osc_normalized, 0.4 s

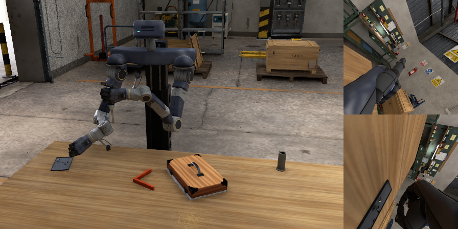R 540 -346 72, -9 -88 -47, 99 -5 -10, 0, tips 17 39 106, 19 50 108, 6 45 63, -10 43 56, -22 42 51. L 478 -166 428, -16 -98 11, -99 16 -3, 0, tips 64 -96 79, 21 -40 76, 5 -38 76, -11 -36 74, -29 -46 76. Base. Camera 2122 531 946, -92 -18 -35, -19 98 -1

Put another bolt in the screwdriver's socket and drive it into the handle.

[0.002, 0.081, 0.047, -0.312, 0.210, 0.255, 1.00, 0.000, 0.000, 0.000, 0.000, 0.000, 0.000, 0.000, 0.000, 0.000, 0.000, 0.000, 0.000, 0.000, 0.000, 0.000, 0.000, 0.003, 0.005, 0.000, 0.000, 0.000, 1.00, 0.000, 0.000, 0.000, 0.000, 0.000, 0.000, 0.000, 0.000, 0.000, 0.000, 0.000, 0.000, 0.000, 0.000, 0.000, 0.000, 0.000, 0.000]
